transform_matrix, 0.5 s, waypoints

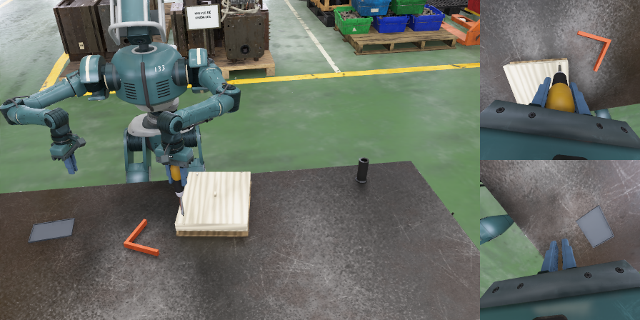R 399 -267 188, 0 0 -100, 96 -28 0, 10. L 587 131 238, 1 -1 -100, -42 -91 1, 36. Base. Camera 1708 289 1035, -84 4 -55, 7 100 -4
right matrix: 0.277 0.961 0.003 0.399 0.961 -0.277 0.003 -0.267 0.003 0.002 -1.000 0.188; gripper: 0.010
left matrix: 0.910 -0.415 0.011 0.587 -0.415 -0.910 -0.011 0.131 0.014 0.005 -1.000 0.238; gripper: 0.036
base: 0.000 0.000 0.000

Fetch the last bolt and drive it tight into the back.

right matrix: 0.277 0.961 0.002 0.399 0.961 -0.277 0.003 -0.267 0.003 0.001 -1.000 0.188
left matrix: 0.910 -0.415 0.009 0.592 -0.415 -0.910 -0.009 0.130 0.012 0.005 -1.000 0.227; gripper: 0.000
